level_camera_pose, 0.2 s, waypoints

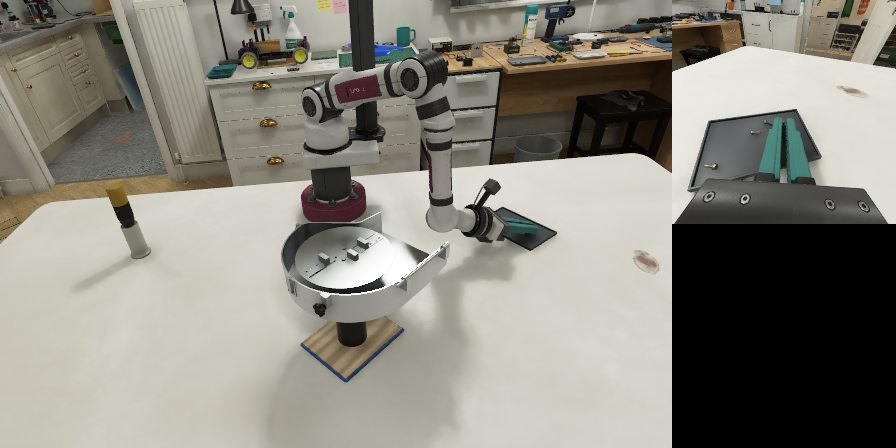R 384 592 810, 88 38 29, 30 3 -95, 6. Camera 613, -5 56 83, 100 9 0
R596648452588538529530503405006

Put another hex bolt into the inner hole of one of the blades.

R594645450589540522518515403000
